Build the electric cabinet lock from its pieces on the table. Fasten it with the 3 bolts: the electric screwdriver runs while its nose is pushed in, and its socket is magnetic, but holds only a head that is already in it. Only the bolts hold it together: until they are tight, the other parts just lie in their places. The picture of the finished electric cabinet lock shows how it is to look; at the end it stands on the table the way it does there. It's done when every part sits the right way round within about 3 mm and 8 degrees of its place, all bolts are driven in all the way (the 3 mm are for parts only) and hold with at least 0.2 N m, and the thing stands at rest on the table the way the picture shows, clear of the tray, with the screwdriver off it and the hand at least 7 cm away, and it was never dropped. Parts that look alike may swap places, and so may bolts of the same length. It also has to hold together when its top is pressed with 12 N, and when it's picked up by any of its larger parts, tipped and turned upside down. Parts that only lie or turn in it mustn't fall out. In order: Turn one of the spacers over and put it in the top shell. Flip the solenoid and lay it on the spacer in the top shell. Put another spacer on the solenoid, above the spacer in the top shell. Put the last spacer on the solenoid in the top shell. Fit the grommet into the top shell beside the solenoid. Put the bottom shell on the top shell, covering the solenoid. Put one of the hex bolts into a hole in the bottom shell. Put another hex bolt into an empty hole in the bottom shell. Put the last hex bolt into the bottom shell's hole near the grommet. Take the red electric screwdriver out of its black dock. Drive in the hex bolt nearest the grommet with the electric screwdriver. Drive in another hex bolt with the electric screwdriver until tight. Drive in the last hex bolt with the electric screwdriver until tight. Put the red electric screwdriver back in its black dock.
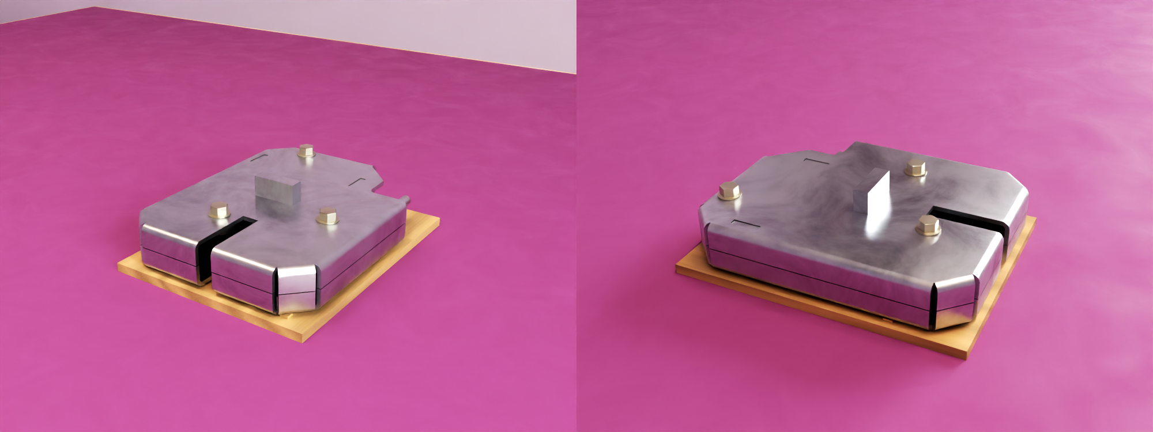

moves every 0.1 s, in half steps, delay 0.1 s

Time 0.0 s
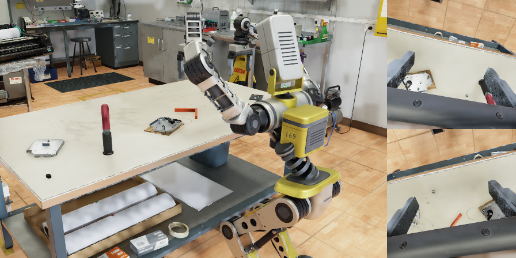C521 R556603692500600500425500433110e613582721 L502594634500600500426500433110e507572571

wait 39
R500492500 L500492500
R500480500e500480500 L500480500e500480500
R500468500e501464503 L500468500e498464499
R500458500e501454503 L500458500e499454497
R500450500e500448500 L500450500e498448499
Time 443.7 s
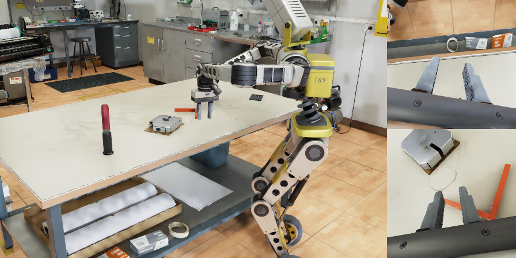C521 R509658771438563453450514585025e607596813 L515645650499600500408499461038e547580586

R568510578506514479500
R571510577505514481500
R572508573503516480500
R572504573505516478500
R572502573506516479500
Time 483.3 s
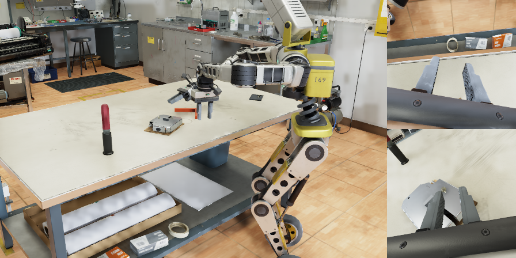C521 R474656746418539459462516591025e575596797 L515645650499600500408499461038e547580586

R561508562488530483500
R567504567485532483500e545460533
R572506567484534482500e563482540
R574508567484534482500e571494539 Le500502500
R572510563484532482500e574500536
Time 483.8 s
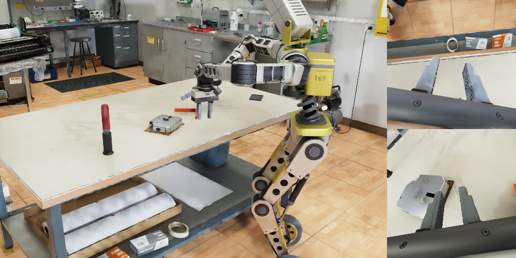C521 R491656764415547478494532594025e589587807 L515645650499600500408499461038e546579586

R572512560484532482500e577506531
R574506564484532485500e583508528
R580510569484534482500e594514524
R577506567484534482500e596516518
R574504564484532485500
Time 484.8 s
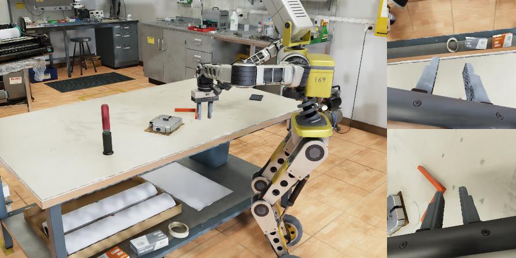C521 R531660798430570510558549566025e632592814 L515645650499600500408500461038e547580586

R578504565484534482500
R578506565484534482500
R580508567485534483500
R581506565485534483500e552502480
R578504562483534483500 Le500496500
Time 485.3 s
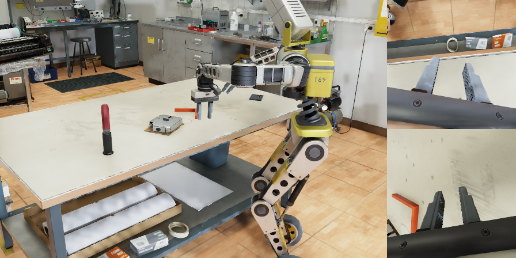C521 R553661816446583518582546535025e650591809 L515645650499600500408499461038e547580586

R577504561483534483500e535500482
R577508561484534482500
R576510561484534482500
R577508561484534482500
R578506560485534483500e512500494
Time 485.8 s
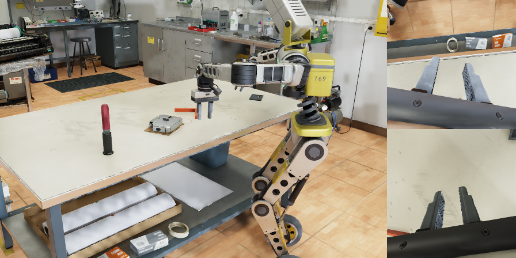C521 R576663835469593518595532496025e659590805 L515645650499600500408499461038e547580586

R577504557485534483500
R579504558484534482500
R576502558484534482500
R576506558484534482500
R575508557484532485500
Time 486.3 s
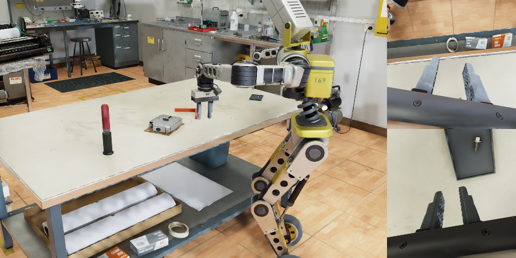C521 R598664850489599509591514462025e659589805 L515645650499600500408499461038e547581586

R568512549486528486500
R557518541490524487500
R532526523495514491500
R510530510e485512506
R500520503 Le499496502
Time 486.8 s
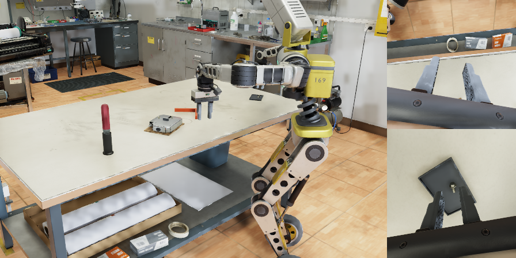C521 R612669861501600500582500443025e653590808 L515645650499600500408499461038e547581586

Re500504500
hold
hold
hold
hold
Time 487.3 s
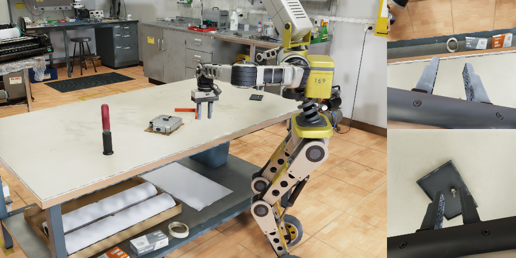C521 R612671861501600501582500443025e653591808 L515645650499600500408499461038e547581586

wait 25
R500502500500500500491
R500514500
R499526502
R499534502
R502536501500502500500
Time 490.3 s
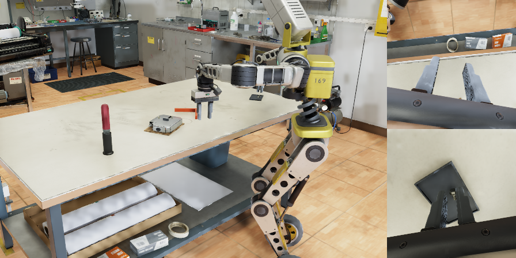C521 R612675861501600501582500443016e652591808 L515645650499600500408499461038e547581586

R502526501
R502514501
R502506501
R500504500
hold
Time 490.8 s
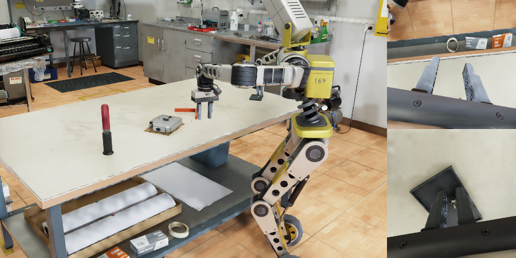C521 R612680861501600501582500443016e649592810 L515645650499600500408499461038e547581586

R500500500
R500500500500500500485
hold
hold
hold
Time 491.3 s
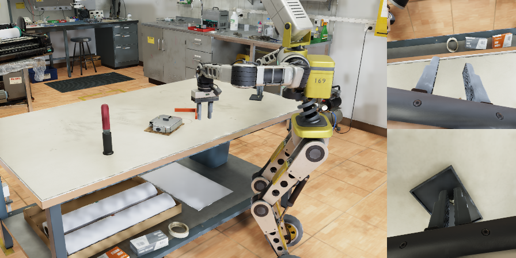C521 R612680861501600501582500443009e649592810 L515645650499600500408499461038e547581586

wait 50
R500494500
R501474498
R500454497
R500438500
R500434500
R503442500
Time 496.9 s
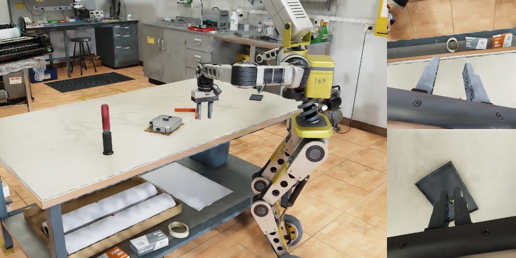C521 R612671861501600501582500443009e653590808 L515645650499600500408499461038e547581586

R500458500
R500480500
R500494500
hold
hold
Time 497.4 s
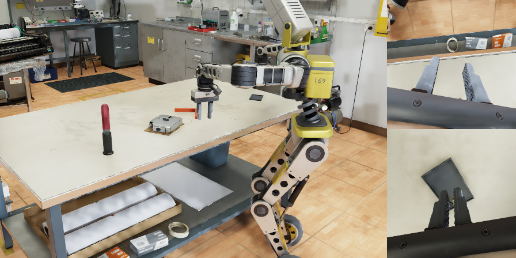C521 R612662861501600501582500443009e656589807 L515645650499600500408499461038e547581586

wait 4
B500500502
R490500500500498500500 L502500494500498500500 B500500509
R476500498500496500500 L505500484500496500500 B500500519
R457500496500494500500 L509500474500494500500 B500500530
R447500492500492500500 L512500468500492500500 B500500541
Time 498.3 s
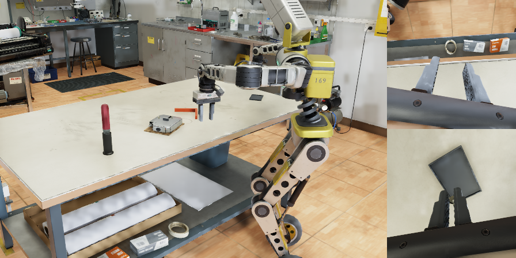C521 R598662859501600500586500449009e646589809 L519645641499600500411499454038e554581579

R444500488500490500500 L514500467500490500500 B500500550
R447500486500490500500 L515500467500490500500 B500500558
R454500486501492501500 L515500472500492500500 B500500564
R458498486501494502500 L514500477500494500500 B500500570
R465498485500494500500 L515500480500494500500 B500500575
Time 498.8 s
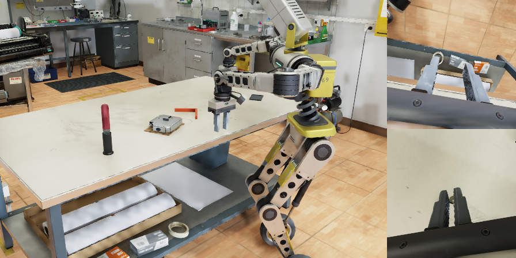C521 R546662843500600501597500478009e609590811 L536645611499600500429499429038e588582561

R472500485500494500500 L514500485 B500500578
R481500488 L510500489500496500500 B500500579
R490500494 L506500494 B500500578
B500500576
R503500503 L498500501 B500500573
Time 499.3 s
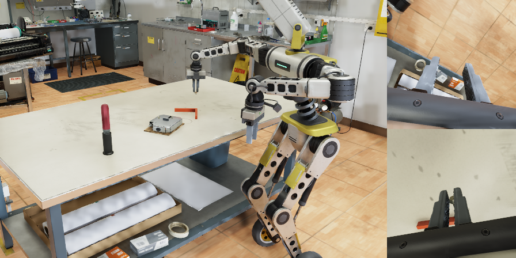C521 R503662812500600501600500507009e576590803 L561645587499600500453499412038e622583554

R509500508 L493500504499502498500 B500500569
R514500515500502500500 L489500507499504498500 B500500563
R517500523500504500500e518506506 L483500508500504500500 B500500555
R521500529500506500500 L477500510500506500500e476494502 B500500546
R526500535500508500500 L473498511500508500500 B500500537
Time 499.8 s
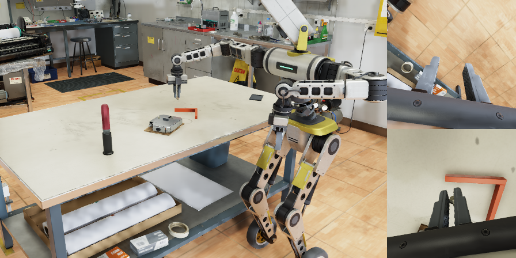C521 R478662782500600501596500530009e548591785 L584645575500600500474500404038e654583558

R528500542500508500500 L471498513500508500500 B500500527
R529502544498508500500 L469502514500508500500 B500500517
R530502547498510500500 L465500514500508500500 B501500507
R532500547500510500500 L466500513500508500500 B506500501
R525500537 L474500511500508500500 B514500499
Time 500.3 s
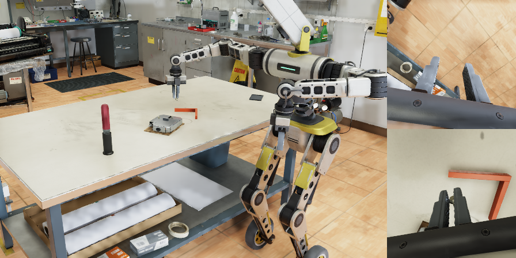C521 R479662784500600500596500528009e548589784 L582645576500600500472499404038e653581559

R513500520500504498500e514506506 L484502507 B524500500
R504500506 L492502502 B534500500
B542500500
R500500500502500500500 L498500498 B549500500
B556500501
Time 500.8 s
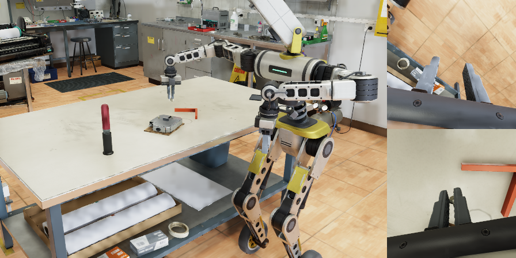C521 R469662777500600500597500525009e541590776 L566645566500600499470499405038e638582550

R498500498 B561500501
B564500501
R500500500 B567500500
B568500500
B568500500
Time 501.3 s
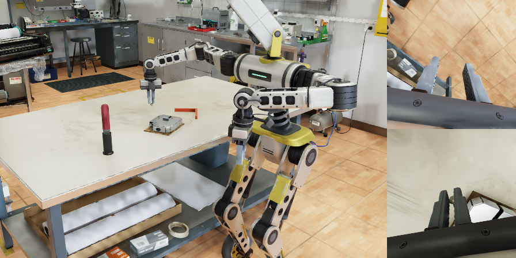C521 R440662751500600501597500525009e510590749 L537645541500600500470499405038e607582523

B566500501
B563500500
B559500500
B553500500
B547500501
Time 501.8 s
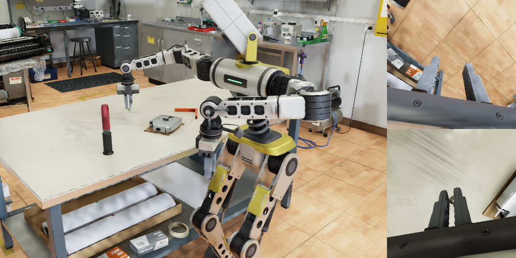C521 R414662729500600501597499525009e484590727 L512645518500600500470500405038e582582501

B539500500
B530500500
B521500500
R502500502 B512500500
B503500497
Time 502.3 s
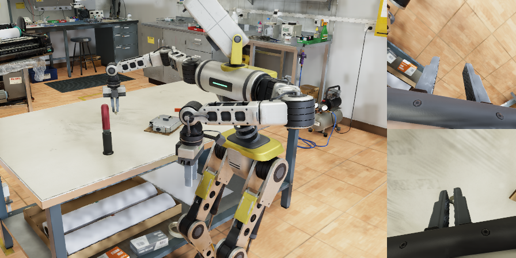C521 R403662719500600501597500525009e474590717 L501645509500600500470500405038e571582492

R508500512498502500500 L494500504500502502500 B499500488
R521500529498506502500 L482498511500506502500 B499500474
R534500545500508500500 L467500515500510500500e462492504 B501500460
R544500551500510500500e539498511 L459500521500512498500 B501500448
R547502551500512500500 L460500524500512500500e455496511 B500500438
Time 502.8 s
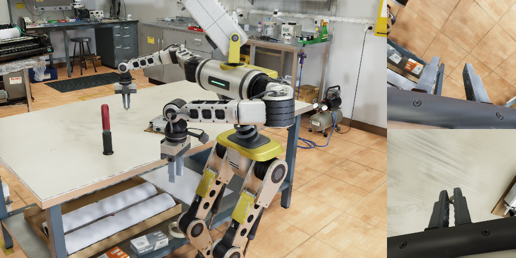C521 R419661738500600501599500512009e484589723 L487645516499600500457500410038e558581490

R546500542500510500500e537506507 L469500525500510500500 B500500431
R538498529500508500500 L476498521498508502500 B500500428
R527502518 L485502514500504500500 B500500428
R513498508500502500500 L494498506500502500500 B500500430
R500500500 L501500497500500500500 B500500436
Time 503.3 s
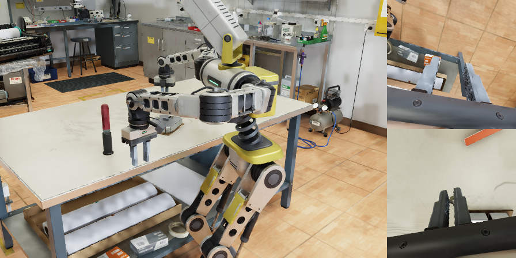C521 R468662774500600501598500478009e523589736 L458645542499600500429500429038e517581497

R481500491500498500500 L508502488500498500500 B500500445
R465500484502494499500 L514500479500494500500e517494485 B500500456
R452500479501490497500e472502506 L519500472500492500500 B500500469
R439500476500488500500 L521502464501490502500 B500500484
R432500474500488500500 L525502461500488500500
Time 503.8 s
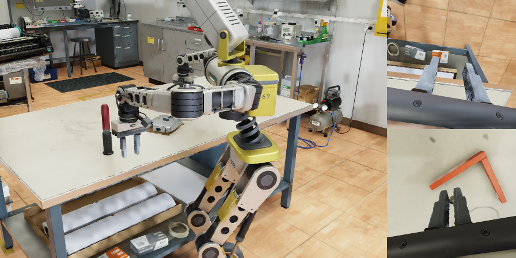C521 R487662782500600501594500467009e542590740 L450646553499600500421500438038e499581501

R437498476500490500500 L524498463500488500500
R456500483500494500500 L517500475500492500500
R479500492 L509500487
hold
hold
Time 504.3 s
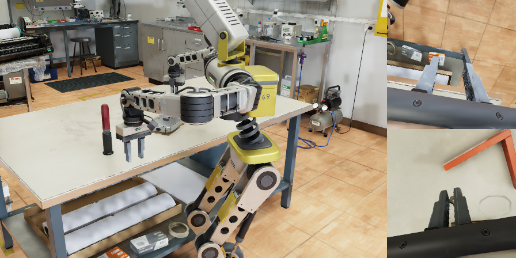C521 R476662778501600501596500472009e535590741 L454645547499600500425499434038e505582496

R500500500 L500500500
R499500498500498500500
hold
R498500501 L500500500500498500500
R500500500 L500500500500500500500
hold
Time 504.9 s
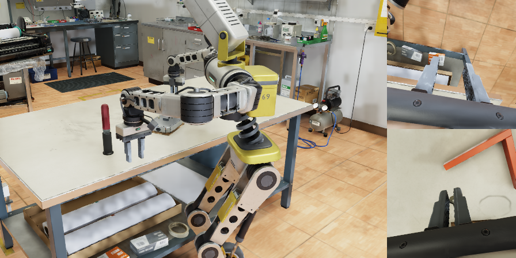C521 R476662778500600501596500473009e535590741 L454645547499600500426499433038e505582496

hold
hold
hold
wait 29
R499500494501504497500
R493500478505516490500
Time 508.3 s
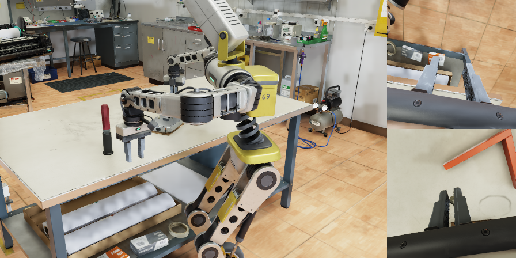C521 R476662777501600501596499472009e535589741 L454645547499600500425499434038e505582496

R487502456511530479500
R483502435514542470500
R480500423515548464500
R477498418517552463500
R475498414517554463500
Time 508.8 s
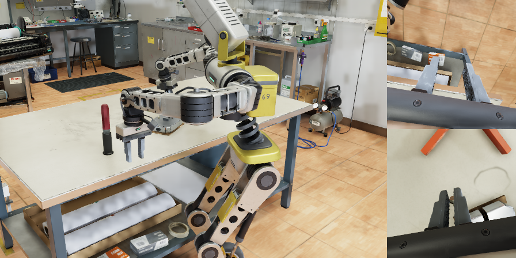C521 R471662760530595508575482437009e522589742 L454645547499600500425499434038e505582496

R478496412517554463500
R481496413516554462500
R482494415515552464500
R479494414515552464500
R478494412517554463500
